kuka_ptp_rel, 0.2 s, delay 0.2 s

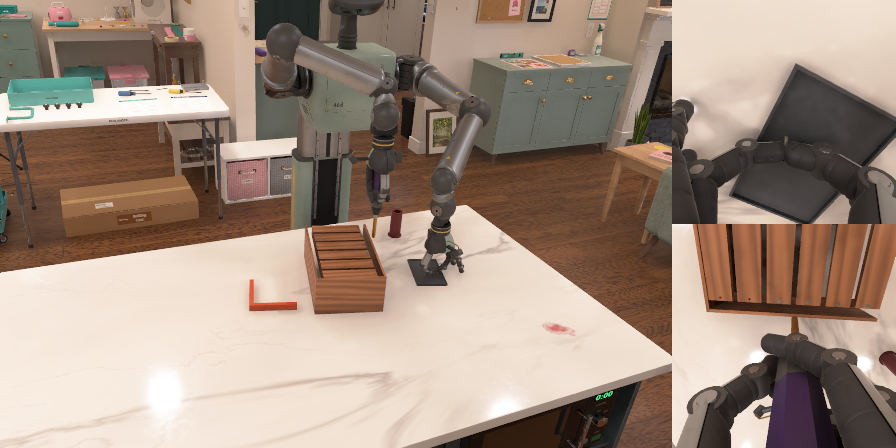R joints 123 18 -122 100 -64 25 -4, 546 -94 1045, 4 0 -100, -99 13 -4, 23, tips 0 -10 144, 23 -8 141, 0 31 146, -23 -9 141. L joints 85 12 -121 71 -62 4 -114, 575 119 772, -1 7 -100, 8 -99 -7, 0, tips 0 9 128, 23 -80 144, 0 -5 130, -23 -84 143. Torso joints 757. Base. Camera 1864 -816 1729, -81 36 -46, 38 92 5

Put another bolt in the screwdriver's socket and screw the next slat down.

R: PTP_REL {A1 0.50, A2 -2.85, A3 4.21, A4 2.47, A5 -1.09, A6 0.51, A7 6.13}
R: GRIP(8.3)
L: PTP_REL {A1 0.26, A2 8.91, A3 5.52, A4 6.72, A5 2.34, A6 2.13, A7 5.66}
L: SET_ring({ring_x 0.0, ring_y 4.0, ring_z 1.7})
